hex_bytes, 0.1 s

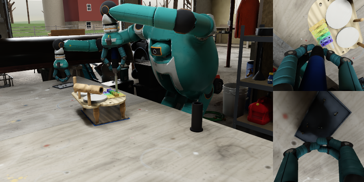R -482 347 1530, -1 100 0, 100 1 -6, 0, tips 0 -5 128, 12 3 129, -12 4 130. L -97 178 1044, 5 100 2, -99 5 14, 17, tips 0 18 145, 12 -18 146, -12 -15 147. Base. Camera 383, -1 26 96, 100 3 0

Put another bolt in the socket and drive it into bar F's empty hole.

84783084D8188055FCFFF8007F381580080A81280082180E800800800800800800FBD800800800800800800800800800800800800
